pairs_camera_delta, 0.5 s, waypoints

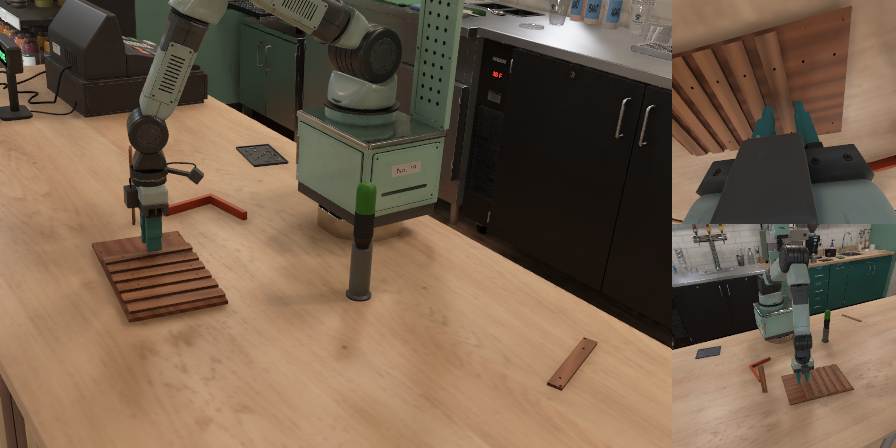R -357 32 1557, -6 91 41, -42 -39 82, 30. Camera 736, 6 -91 -41

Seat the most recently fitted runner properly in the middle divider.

position x=-2 y=+15 z=+7 rotation rx=+0.1 ry=-2.5 rz=-1.1
